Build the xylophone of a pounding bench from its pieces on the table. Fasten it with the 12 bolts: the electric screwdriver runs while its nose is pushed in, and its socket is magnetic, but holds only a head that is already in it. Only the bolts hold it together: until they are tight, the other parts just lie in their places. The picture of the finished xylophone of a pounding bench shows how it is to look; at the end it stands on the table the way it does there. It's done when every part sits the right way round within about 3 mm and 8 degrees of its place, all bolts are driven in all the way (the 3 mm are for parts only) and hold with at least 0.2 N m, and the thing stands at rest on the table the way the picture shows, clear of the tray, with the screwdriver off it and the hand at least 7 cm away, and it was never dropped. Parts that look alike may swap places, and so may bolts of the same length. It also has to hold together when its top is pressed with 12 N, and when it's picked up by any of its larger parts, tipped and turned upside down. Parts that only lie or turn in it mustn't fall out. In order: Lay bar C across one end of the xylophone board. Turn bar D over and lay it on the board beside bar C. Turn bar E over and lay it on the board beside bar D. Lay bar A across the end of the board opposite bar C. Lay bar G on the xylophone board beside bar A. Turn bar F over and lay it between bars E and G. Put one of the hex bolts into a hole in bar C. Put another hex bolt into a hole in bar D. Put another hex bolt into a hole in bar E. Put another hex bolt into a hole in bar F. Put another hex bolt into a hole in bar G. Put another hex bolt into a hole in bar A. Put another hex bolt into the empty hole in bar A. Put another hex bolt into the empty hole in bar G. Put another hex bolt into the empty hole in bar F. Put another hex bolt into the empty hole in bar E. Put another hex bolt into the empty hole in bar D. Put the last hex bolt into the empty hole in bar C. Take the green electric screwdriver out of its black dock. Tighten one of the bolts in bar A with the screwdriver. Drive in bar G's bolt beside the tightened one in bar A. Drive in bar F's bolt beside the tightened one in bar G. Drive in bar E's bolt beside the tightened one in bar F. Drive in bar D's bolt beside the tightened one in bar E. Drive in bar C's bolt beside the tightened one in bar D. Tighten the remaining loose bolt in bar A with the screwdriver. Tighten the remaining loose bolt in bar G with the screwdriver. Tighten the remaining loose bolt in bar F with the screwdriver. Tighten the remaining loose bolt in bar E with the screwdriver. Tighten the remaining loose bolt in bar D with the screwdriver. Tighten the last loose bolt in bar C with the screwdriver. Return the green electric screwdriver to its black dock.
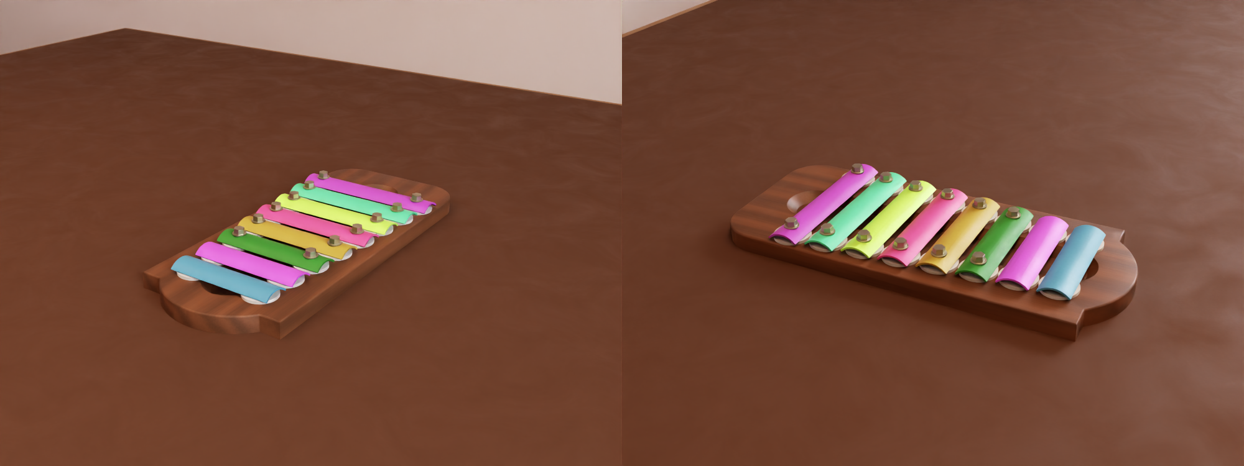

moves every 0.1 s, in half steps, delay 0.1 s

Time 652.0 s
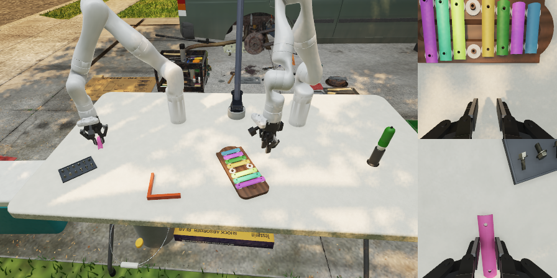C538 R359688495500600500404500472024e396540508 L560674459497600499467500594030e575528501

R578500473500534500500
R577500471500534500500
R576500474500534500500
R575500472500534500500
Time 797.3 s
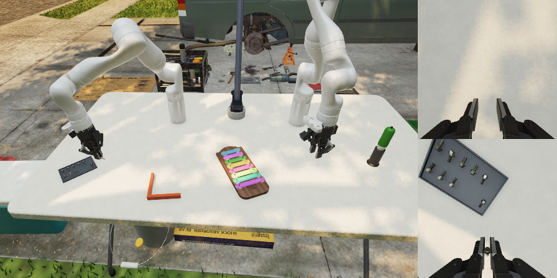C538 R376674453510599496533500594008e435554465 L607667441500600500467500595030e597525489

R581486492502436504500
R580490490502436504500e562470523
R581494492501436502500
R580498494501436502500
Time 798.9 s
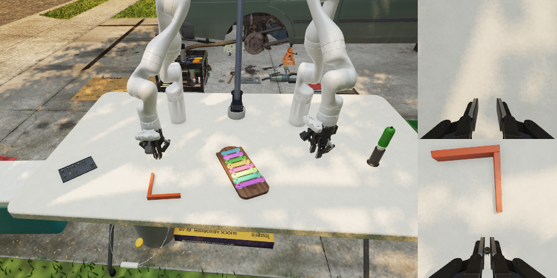C538 R443670447500600504400500503008e471533489 L607667441500600500467500595030e597525489

R579500492497436499500
R581500492497436499500
R579498492497438499500
R581500493497436499500
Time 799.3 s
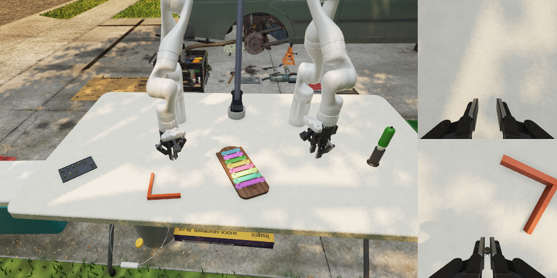C538 R462670445499600501412500452008e475531493 L607667441500600500467500595030e597525489

R579500492498436496500e517500507
R581500492497438495500
R587500491493440490500
R590500492489442483500
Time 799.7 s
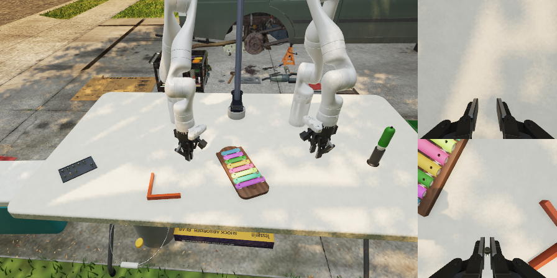C538 R479670443502600499443500418008e478531495 L607667441500600500467500595030e597525489

R579498492489454477500
R565500492491466473500
R562500494492472470500
R559500493493476468500
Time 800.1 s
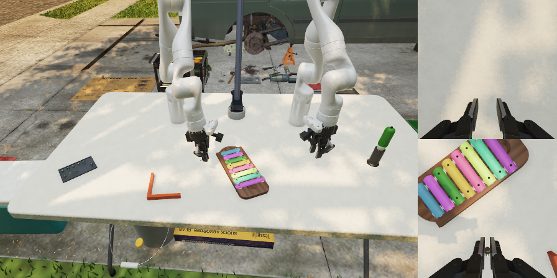C538 R495670442518598495472500404008e472530494 L607667441500600500467500595030e597525489

R555498495492480466500
R552498492494482465500
R553500494496482464500
R555502495498482463500
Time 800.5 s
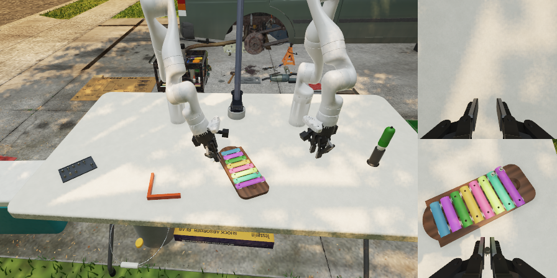C538 R506670441538592495486500401008e458532488 L607667441500600500467500595030e597525489

R555500495498480461500e416552439
R564502493500478455500
R574504492502474450500
R585504492506472444500
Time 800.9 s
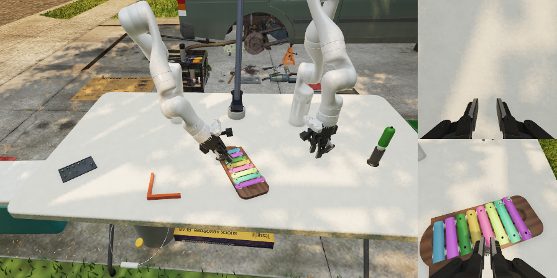C538 R521671440564576503504500400008e443542475 L607667441500600500467500595030e597525489

R589502490509470442500
R581508492511472446500
R572514493512474452500
R548524494510482466500
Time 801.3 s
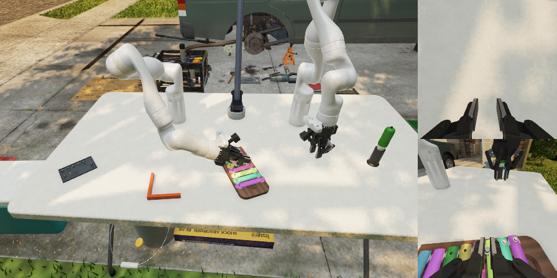C538 R537671439584551520524500403008e430571455 L607667441500600500467500595030e597525490

R523530497
R505526497
R499516498
hold
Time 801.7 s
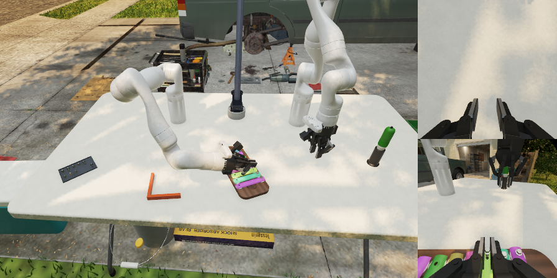C538 R543676438588537529532499405008e431589447 L607667441500600500467500595030e597525490

hold
hold
R500500500
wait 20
R500502500
R500504500499498498500
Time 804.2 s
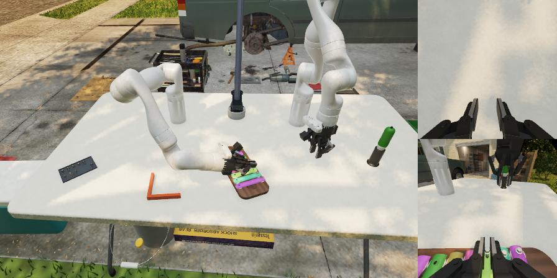C538 R543677438588537529531500405008e431589447 L607667441500600500467500595030e597525489

hold
R500502500
R500502500
R500504500
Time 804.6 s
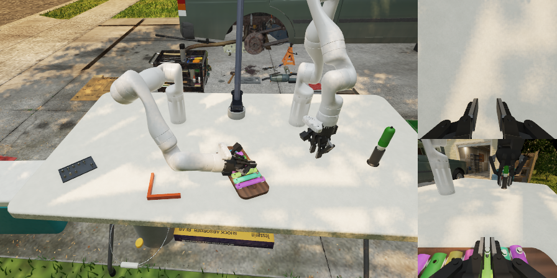C538 R543677438588536530532499405008e431590447 L607667441500600500467500595030e597525489

hold
R500502500
R500504500
hold
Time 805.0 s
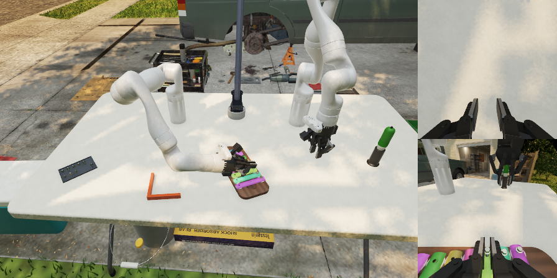C538 R543678438588536530532499405008e431591447 L607667441500600500467500595030e597525489

R500504500
R500504500
hold
hold
